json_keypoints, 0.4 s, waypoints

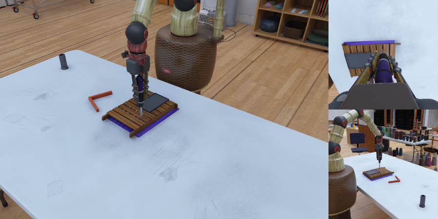R 650 185 173, 0 0 -100, 100 -7 0, 29. Base. Camera 1415 891 828, -65 -49 -58, -60 80 0
{"arm": {"points": [649.2, 185.5, 293.2, 625.0, 187.0, 173.1, 674.3, 183.8, 173.3]}, "base": [0.0, 0.0, 0.000]}

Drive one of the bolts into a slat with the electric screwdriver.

{"arm": {"points": [641.2, 192.7, 323.8, 631.9, 193.3, 203.8, 651.9, 192.0, 203.9]}}
